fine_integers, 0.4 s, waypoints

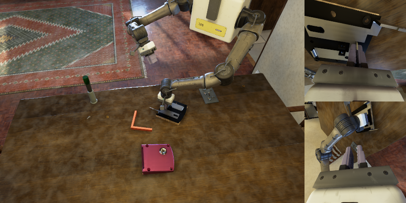R 514 -150 311, 14 63 -76, 0 -77 -64, 14. L 565 -14 41, 1 2 -100, 17 -99 -1, 3. Base. Camera 1281 415 1095, -51 -38 -77, -59 81 -1
51411,-14996,31076,-24443,632,-1766,1393,56529,-1353,4087,-31159,-2634,-243,315,0,0,0

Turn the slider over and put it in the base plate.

51421,-14996,31083,-24442,626,-1767,1393,56558,-1345,3987,-31167,-2568,-242,1615,5,4,0
